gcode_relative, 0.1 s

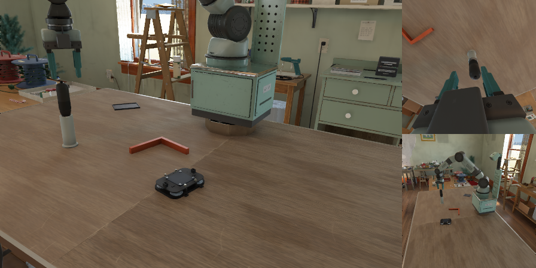R 461 -320 237, -2 -3 -100, 88 -48 0, 55. Camera 1023 478 414, -80 -48 -37, -52 85 3

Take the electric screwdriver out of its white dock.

G91 G1 X0.2 Y-7.9 Z-2.4 A0.6 B0.0 C0.0 S55.4
